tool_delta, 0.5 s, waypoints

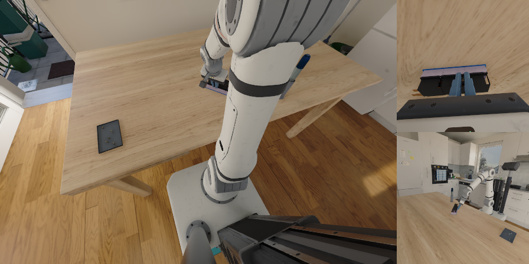R 87 478 567, 17 92 34, -89 -1 47, 6. Base. Camera 1294, 0 86 51, 100 0 0

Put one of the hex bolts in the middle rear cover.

R492499507501502501499
